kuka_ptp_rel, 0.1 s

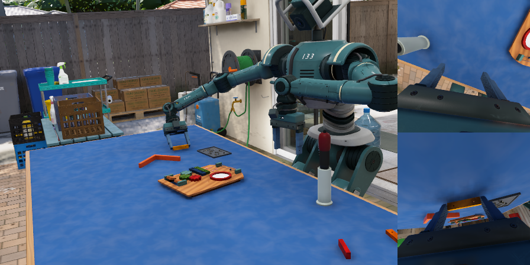R joints 62 59 -86 40 -42 83 62, 471 -457 23, 6 69 -72, -100 8 0, 76. L joints 75 62 -79 133 -96 93 82, 331 220 142, 0 0 -100, 21 -98 0, 85. Torso joints 358. Base. Camera 1080 1294 520, -37 -90 -23, -92 39 -7

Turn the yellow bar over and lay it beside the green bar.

R: PTP_REL {A1 3.58, A2 1.14, A3 -1.25, A4 4.46, A5 -4.67, A6 0.59, A7 1.45}
R: GRIP(66.1)
L: PTP_REL {A1 0.00, A2 -0.06, A3 -0.01, A4 -0.06, A5 0.00, A6 0.02, A7 -0.01}
